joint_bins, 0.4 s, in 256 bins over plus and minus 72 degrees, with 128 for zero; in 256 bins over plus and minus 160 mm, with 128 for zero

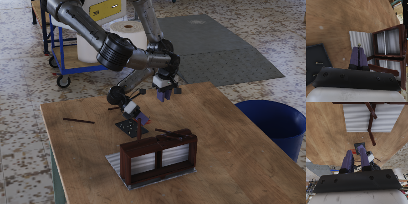R joints 75 18 -110 102 78 -66 -74, 392 -10 280, -14 8 -99, -33 -94 -3, 20. L joints 22 15 -107 90 -32 -96 -18, 266 38 99, 81 17 -57, 53 -63 57, 2. Torso joints 583. Base. Camera 1321 -1507 1174, -49 74 -46, 83 56 2

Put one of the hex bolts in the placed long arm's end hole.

117 120 118 123 104 131 139 54 141 126 108 130 122 129 95 10 128 128 128 128
